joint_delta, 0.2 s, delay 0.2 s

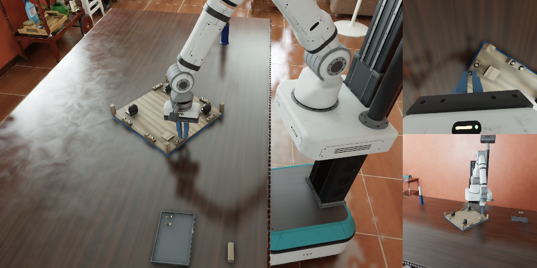R joints -5 36 115 0 30 -67, 538 43 42, 0 0 -100, 95 -31 0, 10. Torso joints 455. Base. Camera 612 829 776, -13 -72 -68, -99 17 0

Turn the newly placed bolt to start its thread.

R499503499500498501495 B500500500
